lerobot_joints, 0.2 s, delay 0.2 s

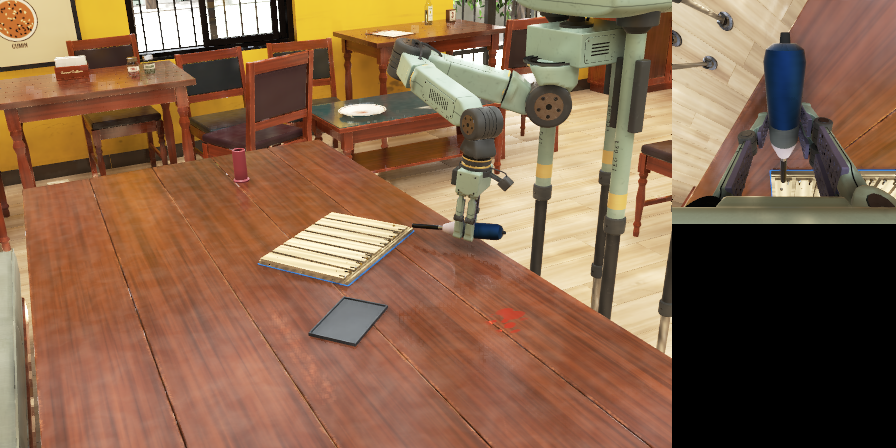R joints 38 108 -93 131 -81 81 -32, 559 151 47, 6 -8 -100, 82 57 1, 37. Torso joints 603. Base. Camera 1398 1373 690, -36 -85 -39, -91 41 -5
{"j1.pos": 37.9, "j2.pos": 107.8, "j3.pos": -92.7, "j4.pos": 131.2, "j5.pos": -81.4, "j6.pos": 80.9, "j7.pos": -32.4, "grip.pos": 31, "t1.pos": 603.2, "forward.pos": 0.0, "left.pos": 0.0, "turn_left.pos": 0.0}

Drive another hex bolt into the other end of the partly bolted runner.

{"j1.pos": 37.0, "j2.pos": 107.8, "j3.pos": -93.7, "j4.pos": 131.3, "j5.pos": -82.2, "j6.pos": 81.0, "j7.pos": -31.6, "grip.pos": 16, "t1.pos": 603.4, "forward.pos": -0.1, "left.pos": 0.0, "turn_left.pos": 0.0}
